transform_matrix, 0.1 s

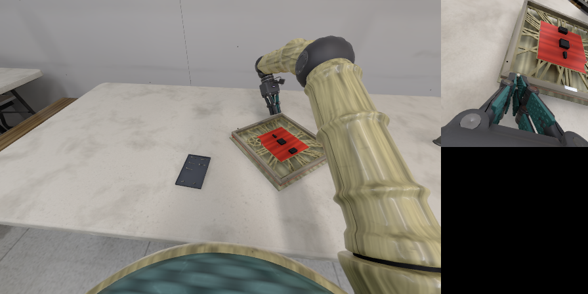R 890 -191 807, -53 -34 -77, -57 82 3, 6. Base. Head 6 44. Camera 132 9 1265, 71 8 -70, 11 -99 0
matrix: -0.622 -0.571 -0.535 0.890 -0.459 0.820 -0.342 -0.191 0.634 0.033 -0.773 0.807; gripper: 0.006
base: 0.000 0.000 0.000
head: 0.109 0.775

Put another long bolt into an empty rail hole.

matrix: -0.623 -0.571 -0.534 0.891 -0.459 0.820 -0.342 -0.191 0.634 0.033 -0.773 0.805; gripper: 0.000
